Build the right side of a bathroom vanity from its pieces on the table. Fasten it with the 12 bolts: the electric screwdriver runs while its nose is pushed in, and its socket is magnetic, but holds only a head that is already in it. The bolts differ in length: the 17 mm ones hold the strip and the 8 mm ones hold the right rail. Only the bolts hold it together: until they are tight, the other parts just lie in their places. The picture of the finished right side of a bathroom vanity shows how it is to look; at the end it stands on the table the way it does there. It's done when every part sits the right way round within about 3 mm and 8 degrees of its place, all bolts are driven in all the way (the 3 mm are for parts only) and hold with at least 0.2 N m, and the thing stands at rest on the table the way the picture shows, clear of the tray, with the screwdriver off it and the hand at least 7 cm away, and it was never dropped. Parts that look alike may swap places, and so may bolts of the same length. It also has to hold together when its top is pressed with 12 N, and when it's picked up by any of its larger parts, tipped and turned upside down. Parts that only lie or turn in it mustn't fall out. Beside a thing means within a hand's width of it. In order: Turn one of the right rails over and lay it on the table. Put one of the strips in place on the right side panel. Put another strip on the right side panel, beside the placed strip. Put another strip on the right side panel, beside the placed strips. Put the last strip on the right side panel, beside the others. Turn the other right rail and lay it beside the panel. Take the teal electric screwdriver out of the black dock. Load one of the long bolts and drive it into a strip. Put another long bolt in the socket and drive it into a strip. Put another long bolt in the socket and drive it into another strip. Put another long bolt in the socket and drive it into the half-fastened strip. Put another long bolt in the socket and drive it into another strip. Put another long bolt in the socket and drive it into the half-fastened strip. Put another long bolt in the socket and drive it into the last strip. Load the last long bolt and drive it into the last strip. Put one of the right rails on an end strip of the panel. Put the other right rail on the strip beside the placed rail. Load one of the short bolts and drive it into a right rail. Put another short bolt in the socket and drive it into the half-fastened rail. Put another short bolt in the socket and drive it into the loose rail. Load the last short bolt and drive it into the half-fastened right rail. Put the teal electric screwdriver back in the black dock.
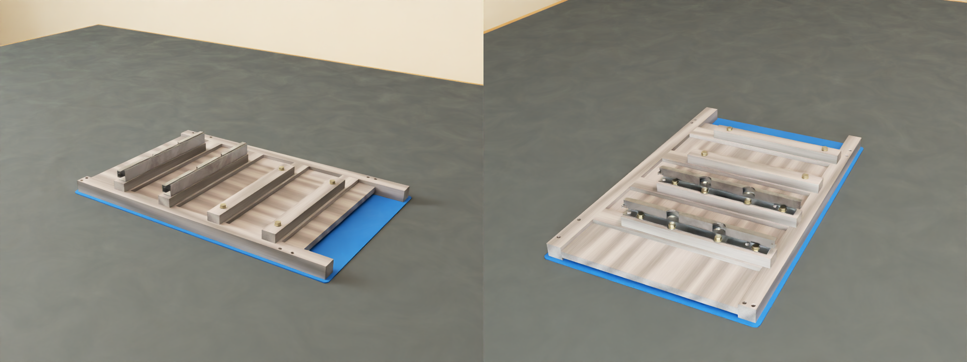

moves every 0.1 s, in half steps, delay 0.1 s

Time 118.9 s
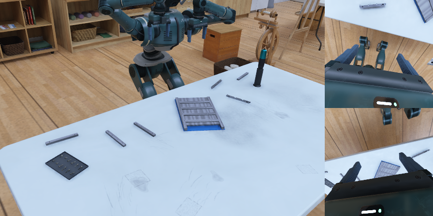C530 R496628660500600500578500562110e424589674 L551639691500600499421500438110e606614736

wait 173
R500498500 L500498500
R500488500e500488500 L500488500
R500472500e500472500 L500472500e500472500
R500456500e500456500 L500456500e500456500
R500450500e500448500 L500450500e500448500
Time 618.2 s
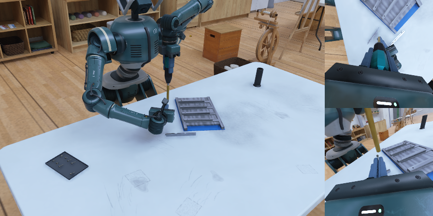C530 R507683565520512597598499480002e427661537 L507637565501600499552499415033e548573629

hold
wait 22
L497498499
L495498499
L491498496
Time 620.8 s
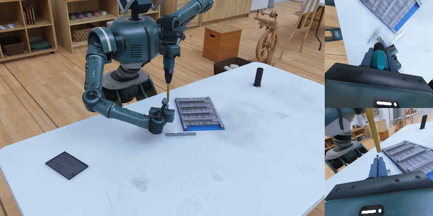C530 R507683565520512597598499480002e427661537 L508637565501600499552499415033e548573629

L490500495
L492502495
L496502498
L499502498
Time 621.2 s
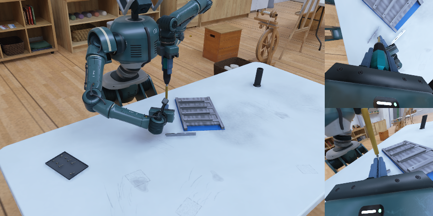C530 R507683565520512597598499480002e427661537 L506638564501600499552499415033e547574628

L499504498
L500504500500508500500
L500500504500524500500
L501500506500536500500
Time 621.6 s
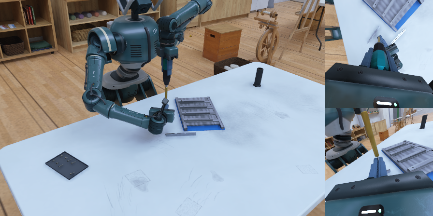C530 R507683565520512597598499480002e427661537 L505639563500600499550499414033e547574627

L501500502502538499500
L501500497502538499500
L498498497500538500500
L495498499500538500500e502506496
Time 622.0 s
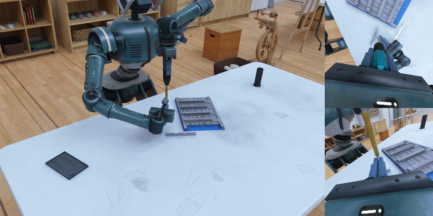C530 R507683565520512597598499480002e427661537 L505639564501600500525499403033e549577626

L495498503500540500500
L496498505498540501500
L501498506499538503500
L505500504501538502500
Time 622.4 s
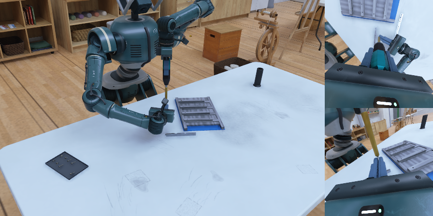C530 R507683565520512597598499480002e427661537 L505639565502600499496499400033e550578625

L503500501501538502500
L501498497501538502500
L499498498501538502500e502508496
L500498500500538500500
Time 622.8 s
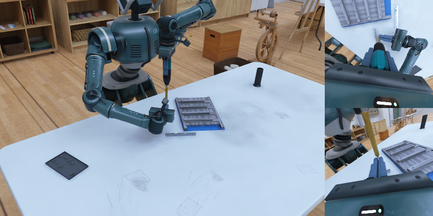C530 R507683565520512597598499480002e427661537 L505639565500600499468500405033e553581625

R500498500 L498498501500538500500
L501498502500538500500
L501500502500538500500
L499498503500538500500
